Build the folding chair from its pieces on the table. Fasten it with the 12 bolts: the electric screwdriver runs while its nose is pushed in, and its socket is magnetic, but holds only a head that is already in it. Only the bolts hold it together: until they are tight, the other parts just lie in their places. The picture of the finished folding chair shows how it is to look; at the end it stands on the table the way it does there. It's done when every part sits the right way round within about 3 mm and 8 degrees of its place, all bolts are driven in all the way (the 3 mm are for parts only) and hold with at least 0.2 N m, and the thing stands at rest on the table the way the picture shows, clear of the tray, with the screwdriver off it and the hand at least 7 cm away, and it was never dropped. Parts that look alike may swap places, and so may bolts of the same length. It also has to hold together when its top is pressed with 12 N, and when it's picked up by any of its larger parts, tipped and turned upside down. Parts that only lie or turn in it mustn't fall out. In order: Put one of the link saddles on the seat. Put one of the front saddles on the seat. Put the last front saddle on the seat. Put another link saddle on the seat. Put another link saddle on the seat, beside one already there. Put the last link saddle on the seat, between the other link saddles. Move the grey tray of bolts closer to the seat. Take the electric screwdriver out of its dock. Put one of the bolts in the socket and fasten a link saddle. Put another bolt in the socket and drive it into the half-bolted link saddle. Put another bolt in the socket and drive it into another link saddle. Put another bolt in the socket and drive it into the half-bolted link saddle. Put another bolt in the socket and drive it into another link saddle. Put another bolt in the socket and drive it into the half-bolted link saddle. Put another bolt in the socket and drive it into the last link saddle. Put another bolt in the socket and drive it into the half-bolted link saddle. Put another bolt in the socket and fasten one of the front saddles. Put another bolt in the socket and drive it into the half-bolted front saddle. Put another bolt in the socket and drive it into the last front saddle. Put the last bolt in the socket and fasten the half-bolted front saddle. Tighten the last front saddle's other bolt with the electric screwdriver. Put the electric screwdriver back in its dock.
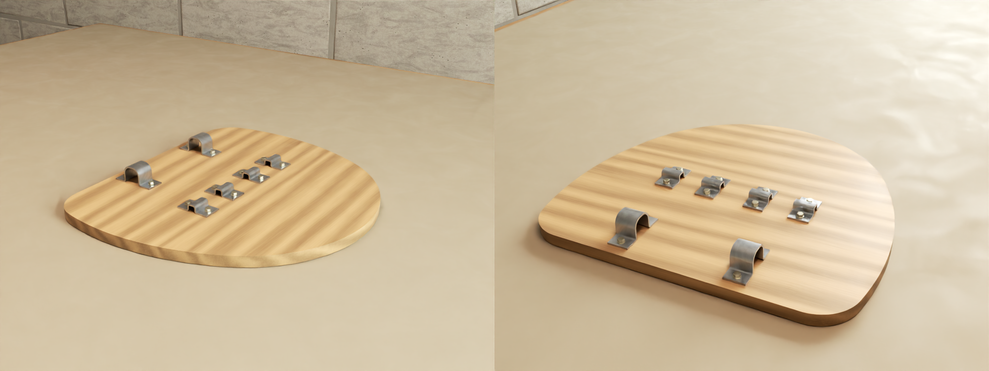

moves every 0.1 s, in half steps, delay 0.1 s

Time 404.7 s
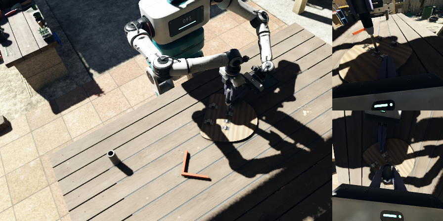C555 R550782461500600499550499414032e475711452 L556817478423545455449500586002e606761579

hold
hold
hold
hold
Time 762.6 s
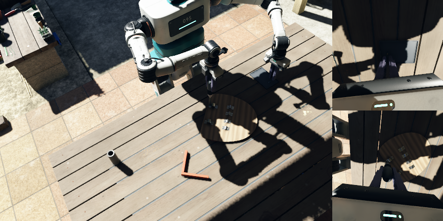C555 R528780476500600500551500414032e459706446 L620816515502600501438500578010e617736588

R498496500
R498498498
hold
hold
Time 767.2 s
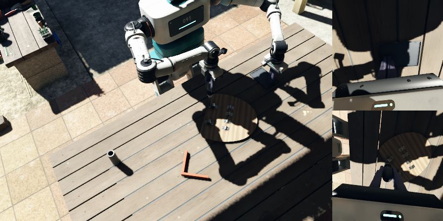C555 R527781476501600500551500414032e458707446 L619822514503600502442500582002e616739586

R502502500
R502500502
hold
R500502500
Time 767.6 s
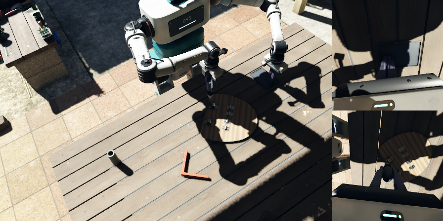C555 R528781476500600500551500414032e459707446 L619822514503600502442500582002e616739586

hold
hold
hold
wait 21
R500504500 L500484500
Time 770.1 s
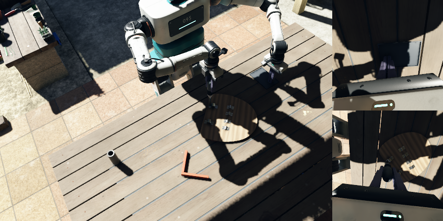C555 R528781476500600500551500414032e459707446 L619822514503600502442500582002e616739586

R500508500 L498460498
R500510500 L477448484495500507500
R500510500 L449452466489500516500
R500510500 L427468454486502523500e503494493
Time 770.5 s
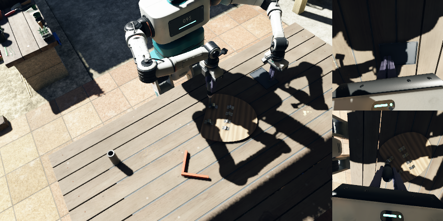C555 R528781476500600500551500414032e459707446 L617815512501600500442500582002e617737587

L413486446481502528500
L404496440479502530500
L398498439479502530500
L400496440479504530500
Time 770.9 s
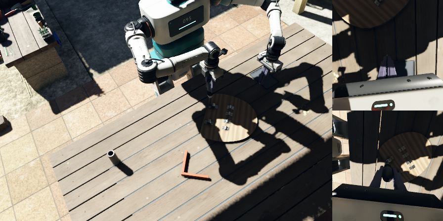C555 R528782476500600500551500414032e459707446 L598811501482597487443500582002e617738584

L402494440479504530500
L404492440479502532500
L404492442479502532500
L406492441479502530500
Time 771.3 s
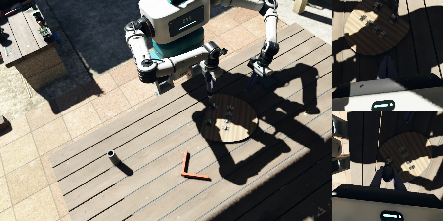C555 R528782476500600500551500414032e459708446 L576809488460588474445500584002e615744580

L410492441481502530500
L413492442481502530500
L413494442479502530500
L411494443479502530500
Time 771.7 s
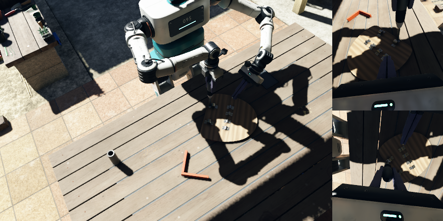C555 R528782476500600500551500414032e459708446 L556807476441572464447499585002e610753574

L410494441481502530500
L413504444484502527500
L418518449486500523500
L436530460
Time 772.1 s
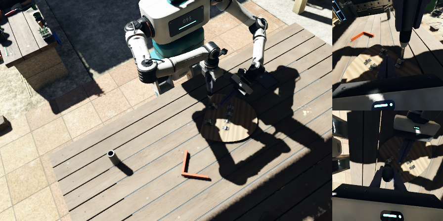C555 R528782476500600500551500414032e459708446 L536807464426551457449499586002e601764566

L457540473496500503500
L477536484
L490526492
L499518496
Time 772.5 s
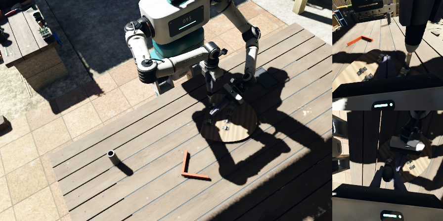C555 R528782476500600500551500414032e459708446 L526814457423545455449500586002e592771560

L502516498
R500502500 L502510500
R500498500 L500504500
hold
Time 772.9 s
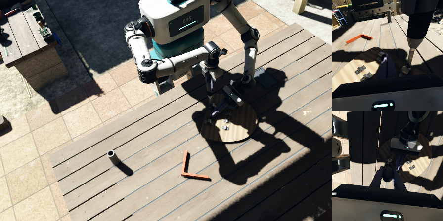C555 R528782476500600500551500414032e459708446 L526817456423545455449500586002e591772560

hold
hold
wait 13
R500490500
R500466498 L500504502
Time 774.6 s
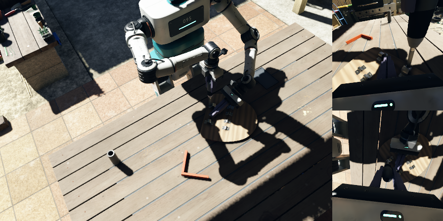C555 R528782476500600500551500414032e459707446 L526817456423545455449500586002e591772560

R499438494502510500500
R502422486500528500500
R502432477500552500500e491456506 L500498502499500504500
R503462471500578500500 L502486502493500516500
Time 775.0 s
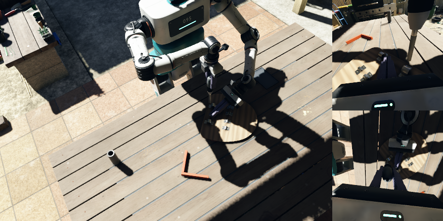C555 R528769474500600500538500407032e457700447 L526817457423545454449500586002e590772560

R502488465500596500500 L502474500486500523500
R501496461500602500500 L502470500484500525500
R501496459498602500500 L502474500489498520500
R499498460498602500500 L502488500494498509500
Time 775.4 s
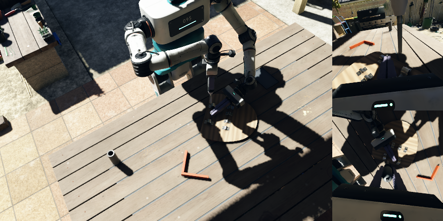C555 R528766467500600501477501403032e455698447 L526813457418530451449500586002e587776563

R498498464498602500500
R496498466500598500500e490484504
R499500472500584500500 L500498500
R500506480498560500500
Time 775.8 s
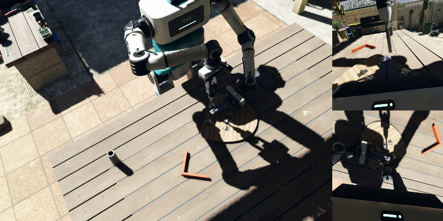C555 R527766459500600500416500446032e453695447 L526811457417525450448500586002e586777564

R500508490498534500500
hold
hold
R500500500500500500500
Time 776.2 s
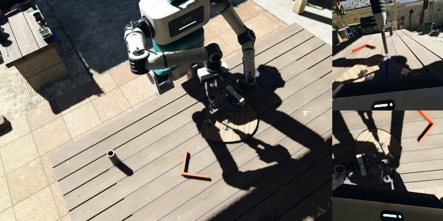C555 R527767456500600500404500473032e453695447 L527811457417525450448500586002e586777564

hold
hold
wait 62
R500502500
R500510500
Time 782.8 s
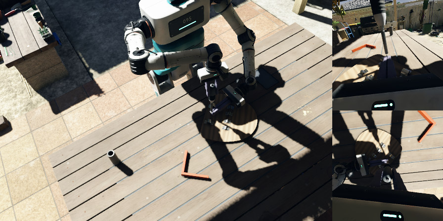C555 R527767456500600500404500473032e453695447 L526811457417525450448500586002e586777564

R500512500
R500508500
R498504500502478500500
R498502502502440500500
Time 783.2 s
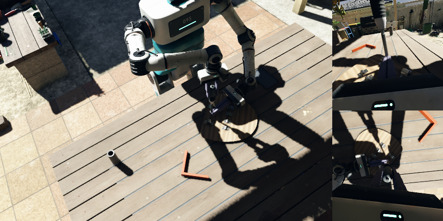C555 R527769456500600500404500473032e453696447 L526811457417525450448500586002e586777564

R500502502500414500500
R502502502500404500500
R502502502500402500500
R500502502500404500500
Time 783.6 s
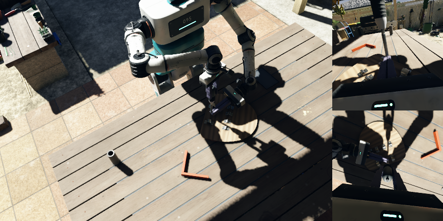C555 R528770456500600500441500419032e453699446 L527811457417526450448500586002e586777564

R501502504500404500500e500506498 L498496500
R501502504502402500500
R498502502502402500500
R498500502502404500500
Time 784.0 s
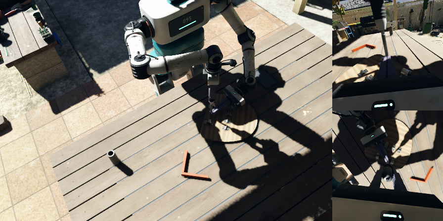C555 R528770457500600500501500400032e454701446 L526811457417525450448500586001e586777564

R498498500500426500500
R498500500500464500500
hold
hold
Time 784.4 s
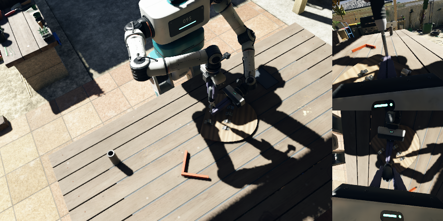C555 R527770457500600500550500414032e453703445 L526811457417525450448500586002e586777564

hold
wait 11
L500500500500500500514
R500498500 L500500500500500500508
L505498503
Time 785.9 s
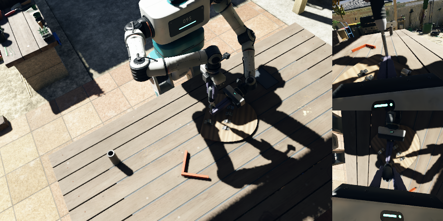C555 R527770457500600500550500414032e453703445 L526811457417525450448500586002e586777564

L520492513
L540486521
L560472508
R501498504 L565460489500502502500
